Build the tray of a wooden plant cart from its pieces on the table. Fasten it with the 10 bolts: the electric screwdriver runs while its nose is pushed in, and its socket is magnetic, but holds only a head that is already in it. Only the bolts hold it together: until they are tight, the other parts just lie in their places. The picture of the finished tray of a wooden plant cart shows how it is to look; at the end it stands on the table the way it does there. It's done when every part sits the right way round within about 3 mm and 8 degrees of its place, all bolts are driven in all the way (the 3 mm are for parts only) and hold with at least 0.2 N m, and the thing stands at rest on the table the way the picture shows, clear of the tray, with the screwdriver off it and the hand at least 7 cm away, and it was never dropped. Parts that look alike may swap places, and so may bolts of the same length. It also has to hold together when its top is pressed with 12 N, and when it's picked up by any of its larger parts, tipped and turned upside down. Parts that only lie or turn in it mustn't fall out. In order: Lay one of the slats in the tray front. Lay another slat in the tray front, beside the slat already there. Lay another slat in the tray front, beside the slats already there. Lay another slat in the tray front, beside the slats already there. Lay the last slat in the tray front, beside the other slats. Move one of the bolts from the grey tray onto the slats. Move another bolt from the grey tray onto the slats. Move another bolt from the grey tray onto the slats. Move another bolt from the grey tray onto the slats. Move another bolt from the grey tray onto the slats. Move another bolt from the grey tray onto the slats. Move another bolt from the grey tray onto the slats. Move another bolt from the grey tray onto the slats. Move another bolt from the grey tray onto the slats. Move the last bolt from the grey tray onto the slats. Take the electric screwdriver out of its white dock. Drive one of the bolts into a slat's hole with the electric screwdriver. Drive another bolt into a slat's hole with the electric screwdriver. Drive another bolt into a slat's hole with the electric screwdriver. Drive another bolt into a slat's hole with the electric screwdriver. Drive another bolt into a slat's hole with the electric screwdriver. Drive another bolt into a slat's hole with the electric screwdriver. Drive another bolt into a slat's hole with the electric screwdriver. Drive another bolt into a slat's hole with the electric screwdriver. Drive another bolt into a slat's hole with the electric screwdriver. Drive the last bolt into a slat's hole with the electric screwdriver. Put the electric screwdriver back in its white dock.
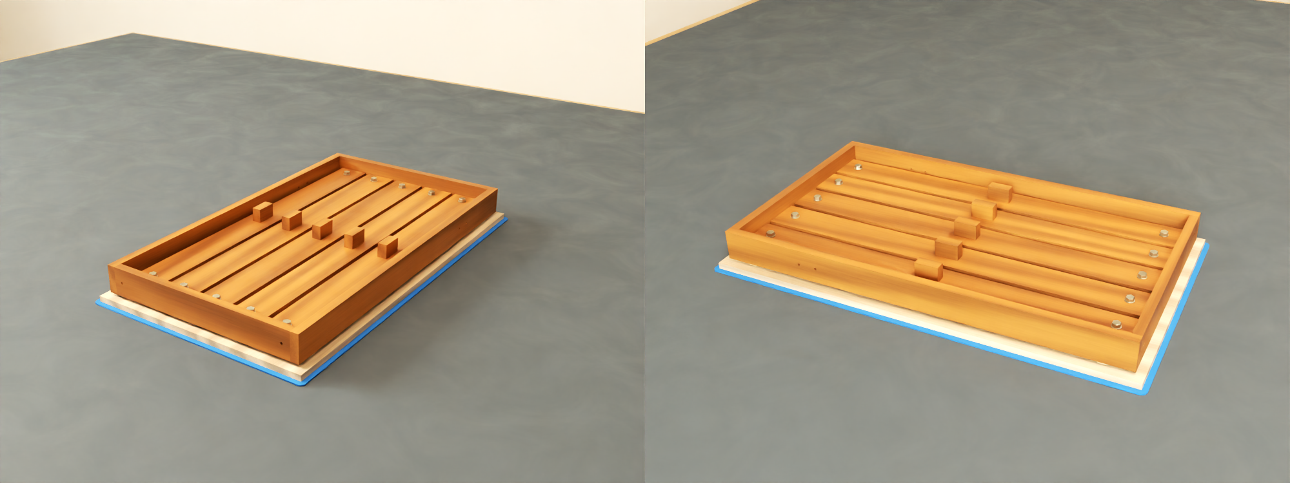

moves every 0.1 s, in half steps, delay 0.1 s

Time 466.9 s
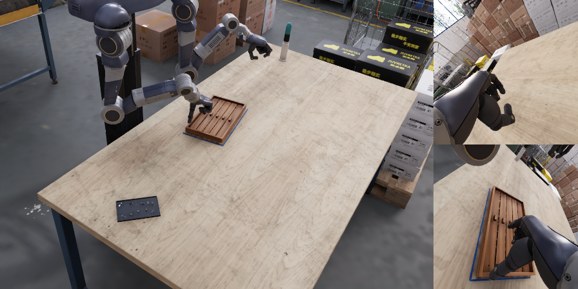C538 R496762628500600500567500574072t515488623i515606624m506544574r491540566l479539560e410736594 L566724699524597504404524485013t518473606i517433607m507457574r490460566l479461559e479737679

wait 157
R498498497t500504501i500496501
R504496483499504498500t500511501i500488502
R510494468499508498500t500513501
R515492448500510500500t500512499i500486496
R517490430502514499500t500510493i500489491
R516490414502516499500t500512486i500487484
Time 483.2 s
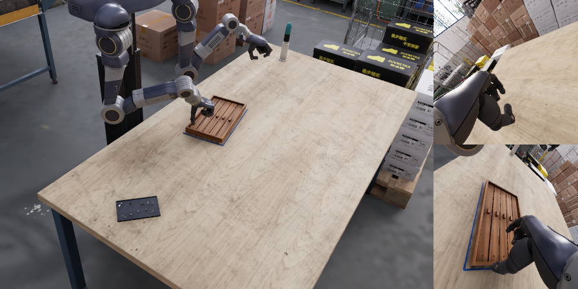C538 R499760619500600500572500570048t516503624i515589624m506544574r491540566l479539560e411736594 L566724699524597504404524485013t518473606i517433607m507457574r490460566l479461559e479737679

R513490404500516500500t500511484i501489486
R509490402500518500500t501511488i501490491
R503490401500518500500t501512494i501490497
R496492401500518500500t501510498i501489500
R493494400500518500500t501511499i502488500
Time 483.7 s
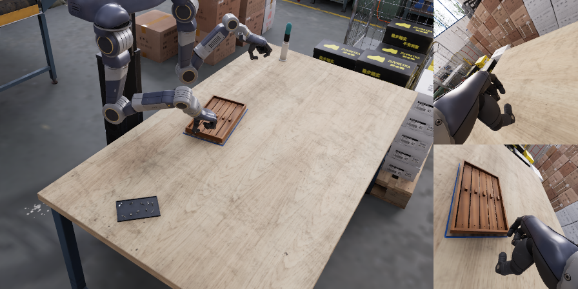C538 R502758593501600501582499557021t517521607i517571608m506544574r491540566l479539560e414737595 L566724699524597504404524485013t518473606i517433607m507457574r490460566l479461559e479737679

R486496400500518500500i501495500
R481498399499518498500i501495500
R477498401499518498500t500505500
R472498404500516500500t500498499i501493497m500500499r500500499l500500499
R468500404498516501500t500507496i502487493m500500497r500500497l501500497
